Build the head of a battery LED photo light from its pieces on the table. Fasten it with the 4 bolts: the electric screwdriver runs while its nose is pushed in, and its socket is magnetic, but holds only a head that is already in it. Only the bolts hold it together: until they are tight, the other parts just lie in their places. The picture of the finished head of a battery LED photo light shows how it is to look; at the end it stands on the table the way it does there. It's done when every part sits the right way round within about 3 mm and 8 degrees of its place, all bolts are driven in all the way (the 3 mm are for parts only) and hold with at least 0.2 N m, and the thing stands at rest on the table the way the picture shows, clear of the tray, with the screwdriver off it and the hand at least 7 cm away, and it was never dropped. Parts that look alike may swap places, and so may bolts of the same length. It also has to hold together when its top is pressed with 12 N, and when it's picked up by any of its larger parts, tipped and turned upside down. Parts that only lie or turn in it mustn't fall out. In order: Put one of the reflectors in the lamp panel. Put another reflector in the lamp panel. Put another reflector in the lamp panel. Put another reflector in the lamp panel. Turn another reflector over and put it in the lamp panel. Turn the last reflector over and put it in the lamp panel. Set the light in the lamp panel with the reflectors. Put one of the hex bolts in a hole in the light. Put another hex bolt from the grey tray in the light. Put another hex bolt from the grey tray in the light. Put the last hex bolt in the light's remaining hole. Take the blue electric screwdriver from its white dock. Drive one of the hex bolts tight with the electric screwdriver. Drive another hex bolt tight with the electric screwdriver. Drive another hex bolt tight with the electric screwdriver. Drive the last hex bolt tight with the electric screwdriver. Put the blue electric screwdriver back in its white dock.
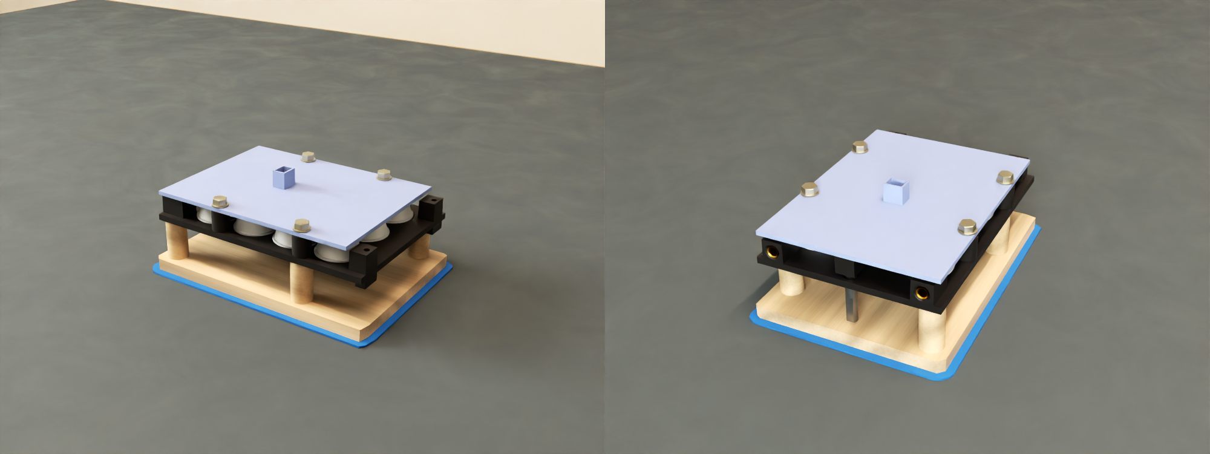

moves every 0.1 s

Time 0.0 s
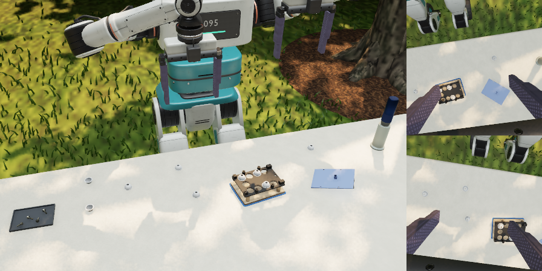C537 R490638477500600501597500526128e421598487 L567617505500600500597500525128e615581553

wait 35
R500499500 L500499500
R500494500 L500494500e500494500
R500485500e500485500 L500485500e500485500
R500478500e500478500 L500478500e500478500
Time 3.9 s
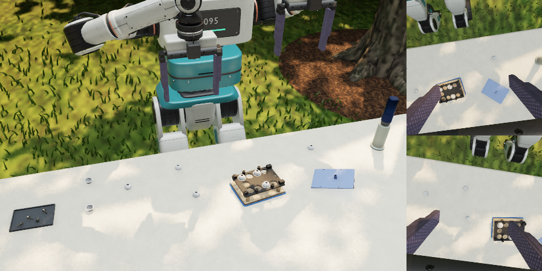C537 R490635477500600501597500526128e421595487 L567614505500600500597501525128e615578553

R500474500e500473500 L500474500e500473500
R500472500e500471500 L500472500e501471500
R500472500e500471499 L500472500e501471500
R500475500e499474499 L500475501e503473499
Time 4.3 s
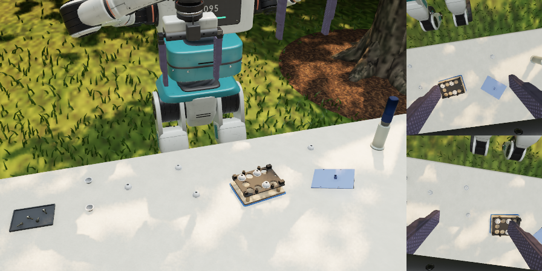C537 R490623477500600501597500526128e421583487 L567602505500600500597500525128e614566553

R500480500e499479498 L500480500e503478498
R500487500 L500487500e504485498
L500495500
hold
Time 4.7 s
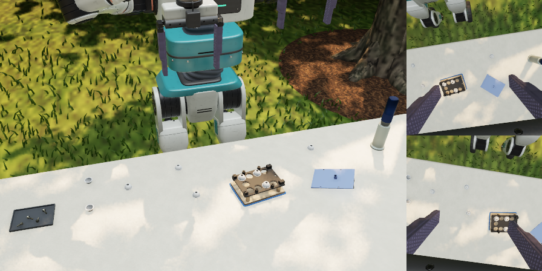C537 R490617477500600500597500526128e420575487 L567596505500600499597500525128e615560553

hold
hold
hold
R500499500
hold
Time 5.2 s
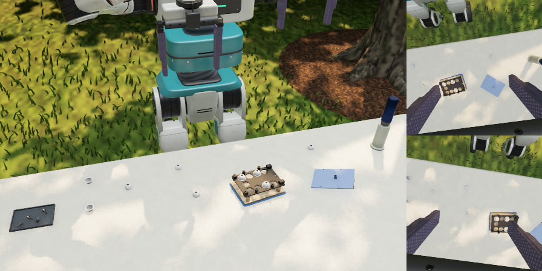C537 R490617477500600501597500526128e421576487 L567596505500600500597500525128e615560553

R501500500 B505500504
R505500500500499500500 L503499503500499500500 B518500514
R511501498500497500500 L509500506500497500500 B533501525
R515502497501496500500 L513502506501496500500 B542501531
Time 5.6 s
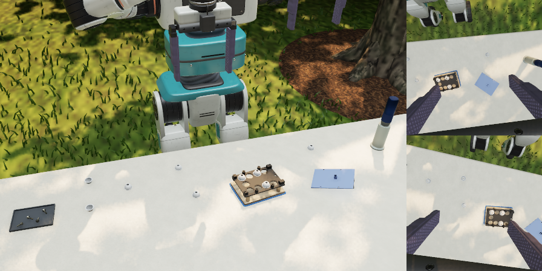C537 R502617468501600500594499534128e429576477 L576596502500600499594500533128e620560553

R513501498501497501500 L510502506501497501500 B541501530
L502500504 B530501522
R494498502499501499500 L495498499500501500500 B513500510
R486498502499503499500 L490498494500503499500
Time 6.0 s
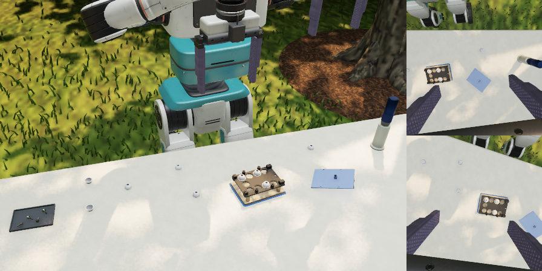C537 R512617458500600501592500539128e442575460 L585596495499600500592501539128e626561550

R484499501499504499500 L488498492499504499500
R490500500500503500500 L493500493
R497501499 L499501495500501500500
hold
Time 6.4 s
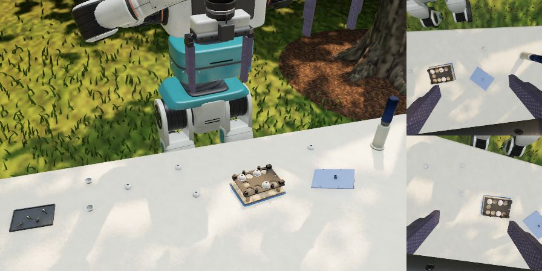C537 R508617458500600501593500536128e437576461 L582596494500600500594500535128e624560547

hold
L500500501
hold
hold
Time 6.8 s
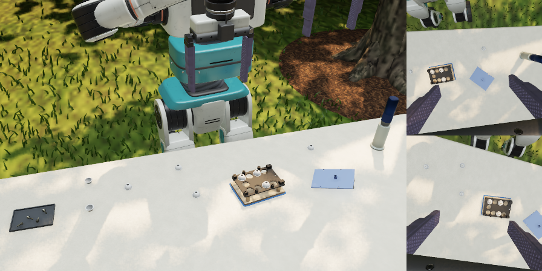C537 R508617458500600501593500536128e438576461 L582596494500600499594500535128e624560547

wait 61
R500500500500500500460 L500500500500500500460
R499503500500501500460 L500503500500499500460
R498509500500503500460e495500501 L501509501500498500460e502500505
R497519499500506500500e490498502 L503519502500497500460
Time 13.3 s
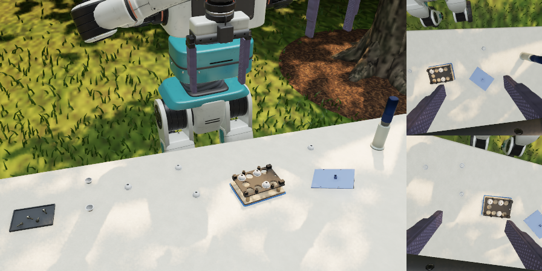C537 R507619458500600501594500534107e437576461 L582598494500600500593500537098e625560547

R496530499500510500460e486497503 L504529504500494500460
R493540498500514500460e484504502 L505539505500492500460
R492547498500516500460 L506546505500491500460
R491551498500517500500 L506549506500490500460
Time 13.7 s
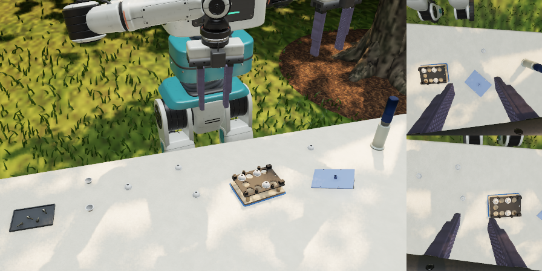C537 R505632458500600501598500518051e431579461 L583611496500600499589500545075e630567551

R491551497500517500500 L507550507500490501479
R491550497500517499500 L507550508500490501500
R490550497500517499500 L507550507500490500500e508519512
R490550497500517500500 L506549507500490500500
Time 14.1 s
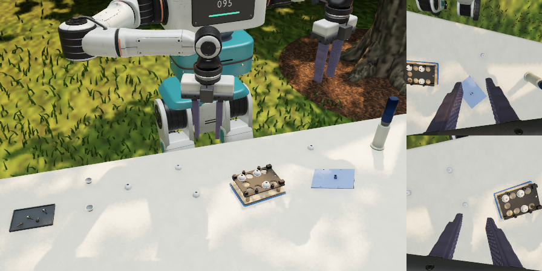C537 R501655457500600501600500492044e425590461 L586634499500600500581500558043e634577556

R491550497500517500500 L506549507500490500500
R492549497499517500500 L507550507500490500500
R491549497499516500500 L508550506500490500500
R492548497500515500500 L508549506499490500500e504516507
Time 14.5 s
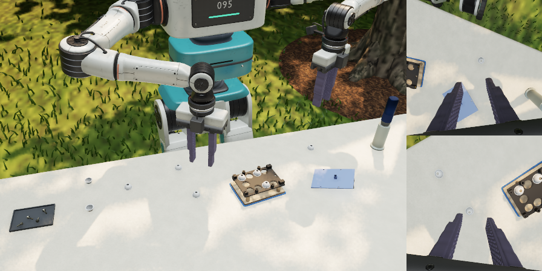C537 R497680455500600501593500463044e423600462 L590658502500600500570500572043e637586560

R494546498500513500500 L507550507499490500500
R496539499499509499500 L506550507499490500500
R497532499499505499500 L507550507500490500500
R499522499 L506547506500491500500
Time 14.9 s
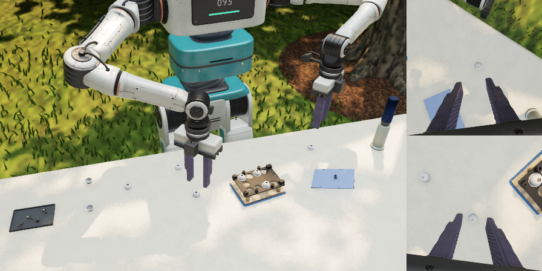C537 R495697454500600500587500450044e423607463 L593681505500600500558500582043e638594562

R500514500 L505545505499493500500
R500506500500500500500 L504538503499495500500e499512496
R500502500e500502499 L503530501500497500500
L501520499
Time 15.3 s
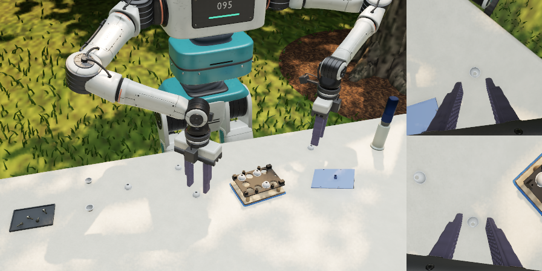C537 R494702454500600501586500450044e424610463 L594698506500600500551500586043e637599560

L500513500
L500507501
L500502500
hold
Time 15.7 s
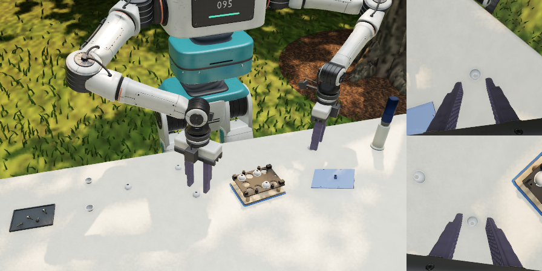C537 R495701454500600501586500450044e424609463 L594702506500600500551500586043e637601559

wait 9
R500500500500500500487
R500501500
R500502501
R500504501
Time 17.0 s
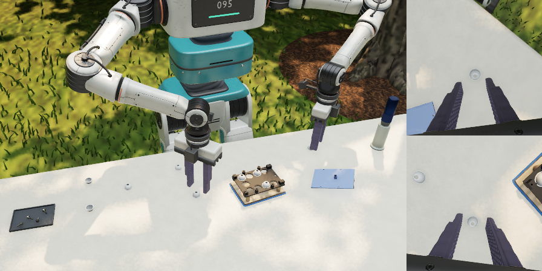C537 R495702454500600501586500450038e424610463 L594702506500600500551500586043e637601559

R500505501
R499505500
R499505501
R500505501
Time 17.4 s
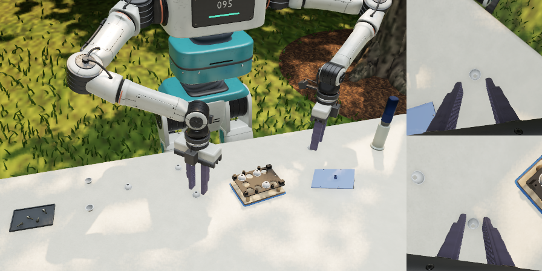C537 R494704455500600501586500450031e424611463 L594702506500600500551500586043e637601559

R500505501
R500505500
R500505500
R500504500
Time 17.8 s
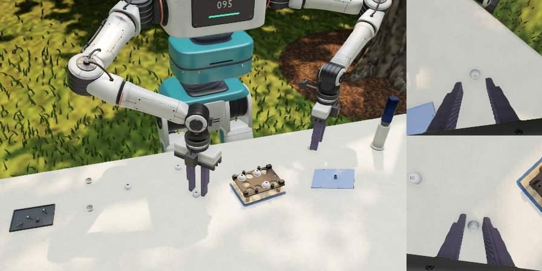C537 R494706455500600501586500450031e425612464 L594702506500600500551500586043e637601559

R500504500
R500503500
R500503501
R500503501
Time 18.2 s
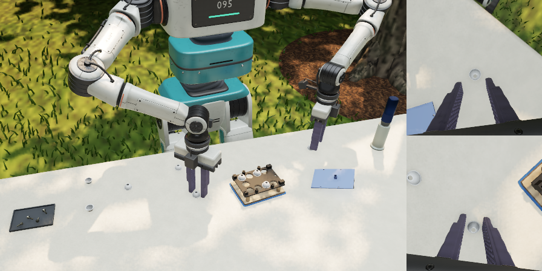C537 R494708455500600500586500450031e425612464 L594701506500600500551500586043e637601559

R500502500
hold
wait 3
Re494518508
hold
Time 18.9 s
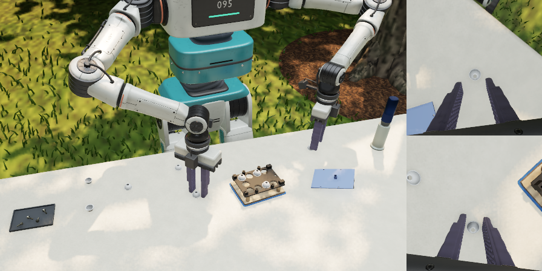C537 R495708455500600500587500450031e424615465 L595702506500600500551500586043e637600559

hold
R499501500
R499500500500500500497
hold
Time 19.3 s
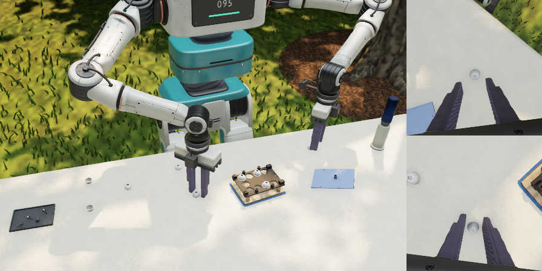C537 R495708455500600500586500450031e424617466 L595702506500600500551500586043e637600558

hold
R500500500
R500500500500500500497
hold
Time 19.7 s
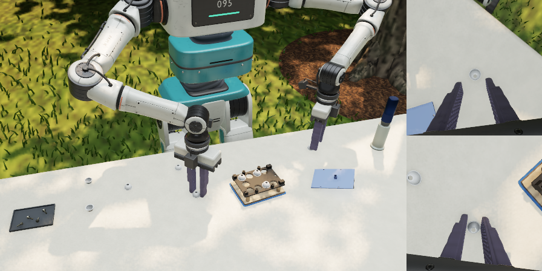C537 R494708455500600500586500450026e423617466 L594702506500600500551500586043e637600558

R500500500500500500497
hold
R500500500500500500497
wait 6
Re497510504
hold
hold
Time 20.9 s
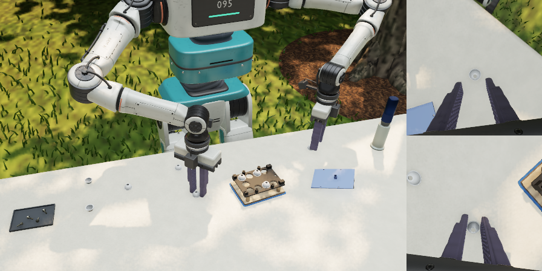C537 R494708455500600501586500450024e423619467 L594702506500600500551500586043e637601559

hold
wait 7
R501499500
R501496500
R501490500
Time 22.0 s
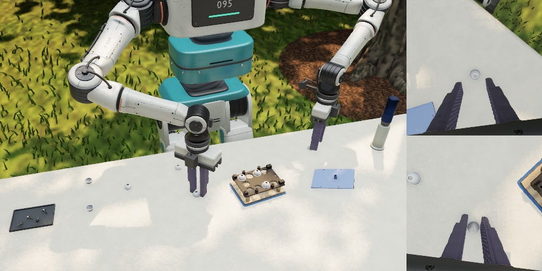C537 R495707455500600500586500450024e423619466 L594702506500600500551500586043e637600559

R504484501500501500500
R510478503500502500500
R518473506500503500500
R526471507500504500500
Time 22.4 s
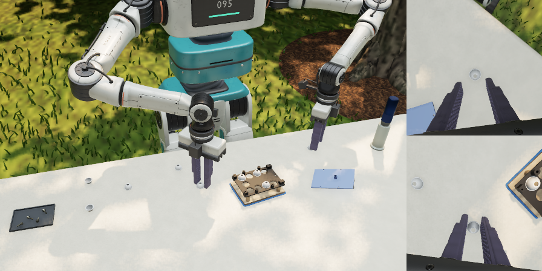C537 R499698456501600500585500447024e425616465 L594702506500600500551500586043e637600559

R533471509501505500500
R537472510501506500500
R540477511500507500500
R542484512500507500500
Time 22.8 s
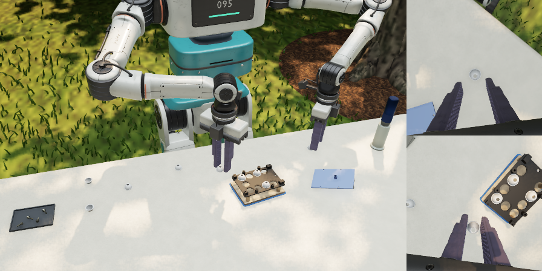C537 R514686461500600501580500440024e439614461 L594702506500600500551500586043e637600559

R544493512500507500500
R546500513500507500500
R547505513500507499500
R544507513500507499500
